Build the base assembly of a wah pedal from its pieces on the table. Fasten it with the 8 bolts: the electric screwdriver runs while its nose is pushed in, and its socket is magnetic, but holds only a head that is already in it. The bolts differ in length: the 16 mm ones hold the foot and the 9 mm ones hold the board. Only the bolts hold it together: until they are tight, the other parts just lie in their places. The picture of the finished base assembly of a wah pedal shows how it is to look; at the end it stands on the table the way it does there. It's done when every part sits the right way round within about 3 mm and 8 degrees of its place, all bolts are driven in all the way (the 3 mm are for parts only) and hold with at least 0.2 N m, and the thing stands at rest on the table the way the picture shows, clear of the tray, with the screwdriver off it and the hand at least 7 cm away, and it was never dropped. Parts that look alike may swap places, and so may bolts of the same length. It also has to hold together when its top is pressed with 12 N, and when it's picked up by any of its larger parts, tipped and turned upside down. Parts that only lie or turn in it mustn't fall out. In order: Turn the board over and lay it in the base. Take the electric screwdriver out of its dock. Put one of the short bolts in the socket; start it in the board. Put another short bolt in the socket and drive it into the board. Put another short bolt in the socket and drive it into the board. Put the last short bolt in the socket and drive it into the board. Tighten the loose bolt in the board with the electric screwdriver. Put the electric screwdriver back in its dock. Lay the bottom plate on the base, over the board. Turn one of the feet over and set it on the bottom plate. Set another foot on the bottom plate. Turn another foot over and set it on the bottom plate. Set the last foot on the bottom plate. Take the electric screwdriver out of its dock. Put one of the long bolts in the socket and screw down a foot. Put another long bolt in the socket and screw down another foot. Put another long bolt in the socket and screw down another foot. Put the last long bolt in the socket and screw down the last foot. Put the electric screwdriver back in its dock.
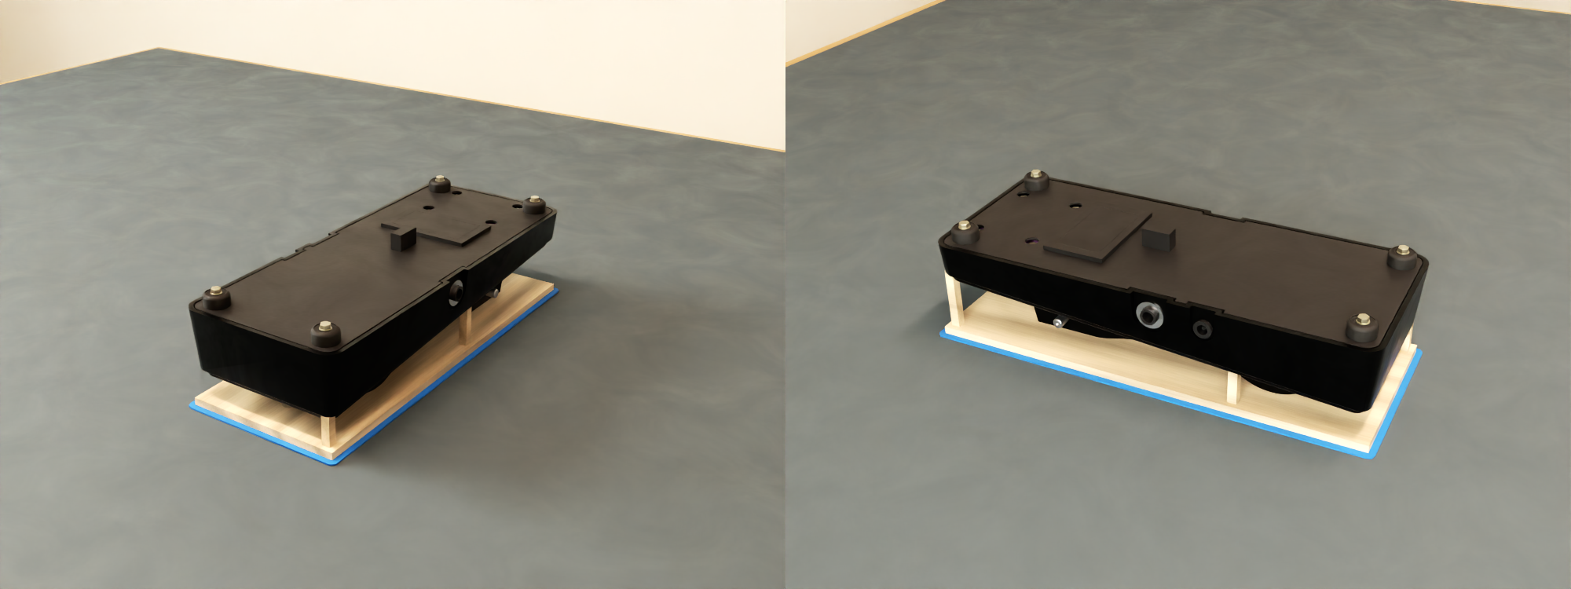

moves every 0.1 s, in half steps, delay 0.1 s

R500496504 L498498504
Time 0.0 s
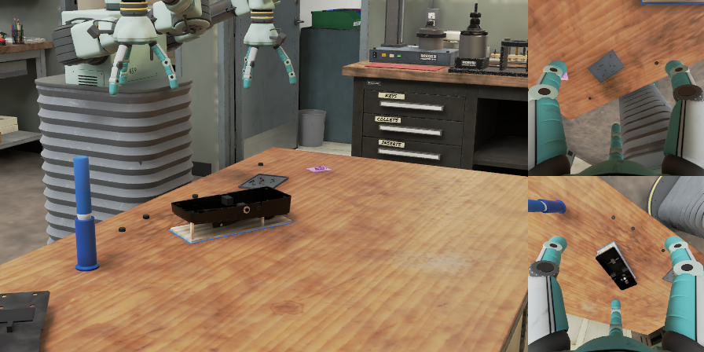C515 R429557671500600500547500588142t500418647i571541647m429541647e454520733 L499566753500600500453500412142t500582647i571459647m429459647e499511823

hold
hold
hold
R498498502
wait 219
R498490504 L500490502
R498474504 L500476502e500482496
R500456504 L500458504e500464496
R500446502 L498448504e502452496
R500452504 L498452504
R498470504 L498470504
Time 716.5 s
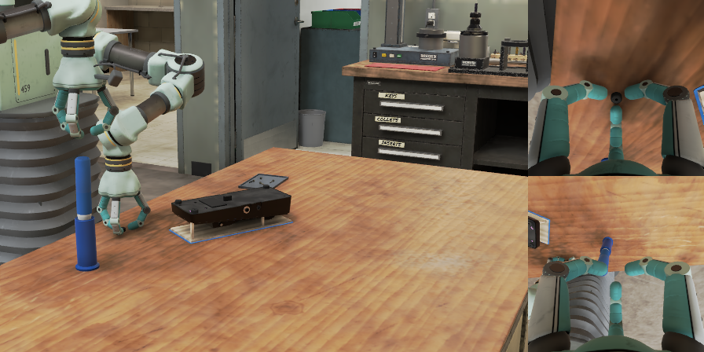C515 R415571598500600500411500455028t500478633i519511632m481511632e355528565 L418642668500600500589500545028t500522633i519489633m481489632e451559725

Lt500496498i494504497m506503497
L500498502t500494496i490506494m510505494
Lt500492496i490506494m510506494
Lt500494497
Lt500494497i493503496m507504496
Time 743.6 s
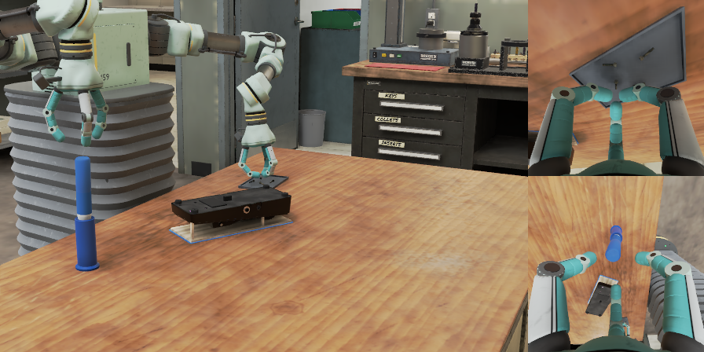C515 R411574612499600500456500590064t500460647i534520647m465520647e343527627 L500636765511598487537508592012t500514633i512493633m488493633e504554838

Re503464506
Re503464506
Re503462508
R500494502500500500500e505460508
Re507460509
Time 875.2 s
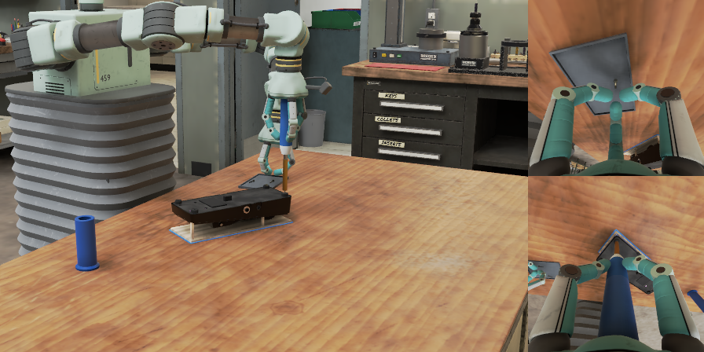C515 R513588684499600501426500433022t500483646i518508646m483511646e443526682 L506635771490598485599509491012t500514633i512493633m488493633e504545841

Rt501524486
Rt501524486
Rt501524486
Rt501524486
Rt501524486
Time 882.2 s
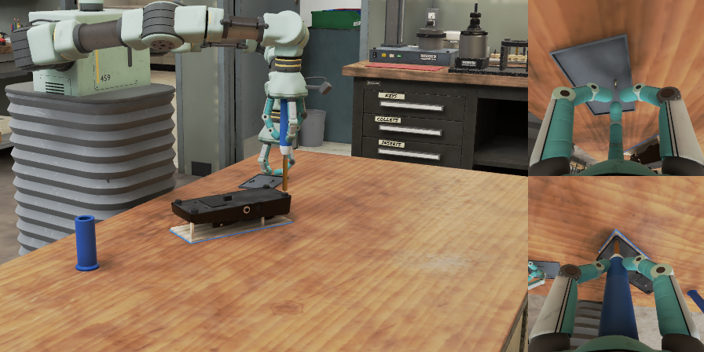C515 R514588684499600501426500433022t500483646i518508646m483511646e443526682 L506635771490598485599509491012t500514633i512493633m488493633e504545841

R496496504498500500500t501524486
R494496503t501523486
R492498501t501523486
Rt501523486
Rt501523486
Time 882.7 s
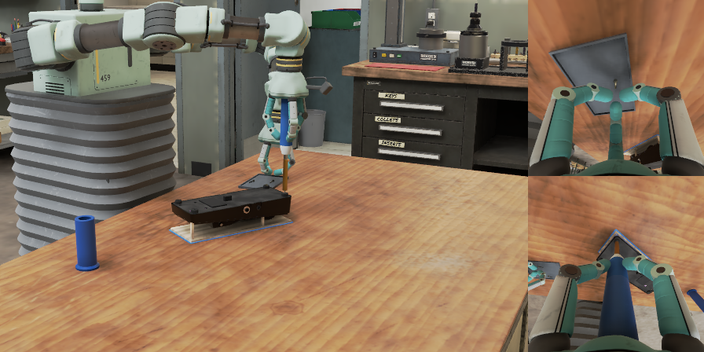C515 R514588685498600500426499433022t500483646i518508645m483511646e443526682 L506635771490598485599509491012t500514633i512493633m488493633e504545841

Rt501524486
R494496499t501523486
Rt501523486
Rt501523486
Rt501523486
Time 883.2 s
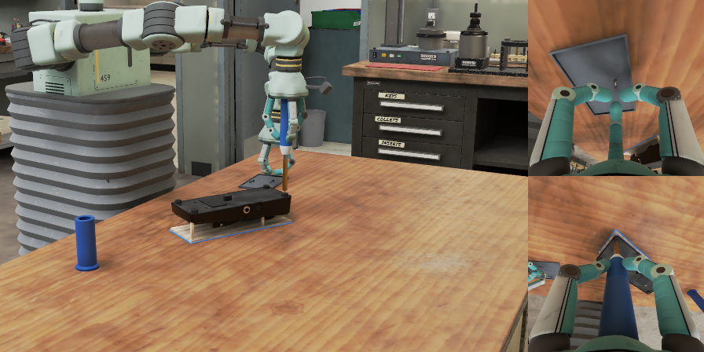C515 R514588684499600501426499433022t500483646i518509645m483511646e443526682 L506635770490598485599509491012t500514633i512493633m488493633e504545841

Rt501523486
Rt501523486
Rt501523486
Rt501523486
Rt501523486
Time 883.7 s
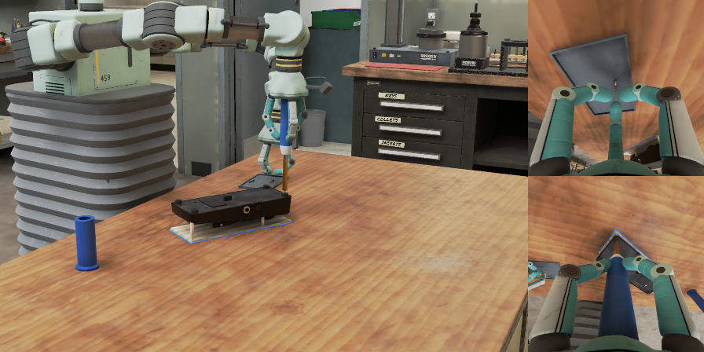C515 R514588684499600501426499433022t500483646i518508645m483511646e443526682 L506635770490598485599509491012t500514633i512493633m488493633e504545841

Rt501523486
Rt501523487m533482476
Rt501523487
Rt501523487
Rt501523486
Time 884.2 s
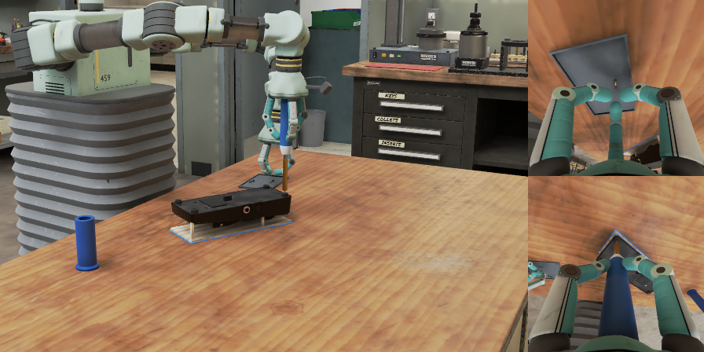C515 R514588684499600501426499433022t500483646i518508645m483511646e443526682 L506635771490598485599509491012t500514633i512493633m488493633e504545841

Rt501523486
Rt501523487
Rt501523487
Rt501523487
Rt501523487
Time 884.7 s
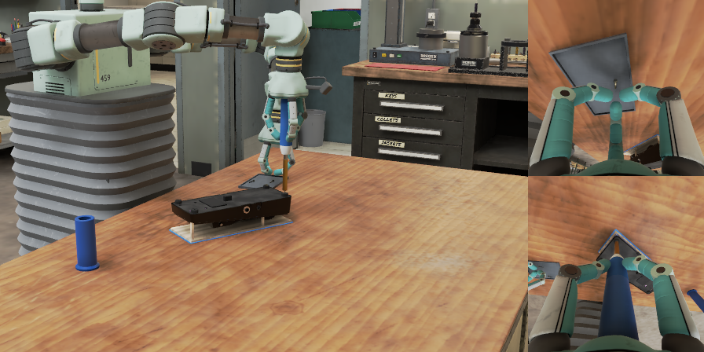C515 R514588684499600501426499433022t500483646i518508645m483511646e443526682 L506635771490598485599509491012t500514633i512493633m488493633e504545841

Rt501523487
R494498499t501523487
R494502499t501523487
R494508499t501523487
R494514499t501523487
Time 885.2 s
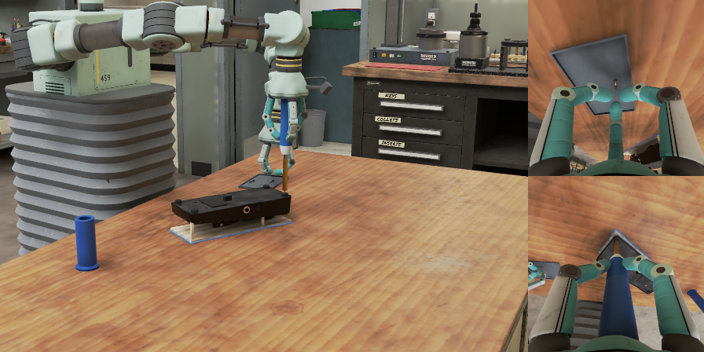C515 R514589684499600501426499433022t500483646i518508645m483511646e443526682 L506635771490598485599509491012t500514633i512493633m488493633e504545841

R494518499t501523487
R494518499t501523487i466484475
R494518499t501523487
Rt501523487
Rt501523487i467484476
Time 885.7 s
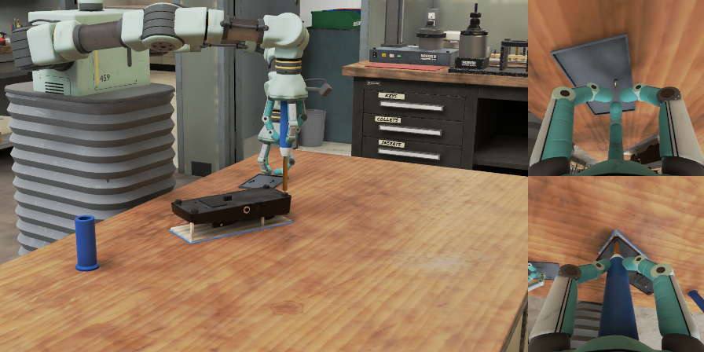C515 R513590685499600500426500433022t500483646i518508645m483511646e443527682 L506635771490598485599509491012t500514633i512493633m488493633e504545841

Rt501523487
Rt501523487
R496512500t501523487i466484475
R496506500t501523487
R496500500t501523487
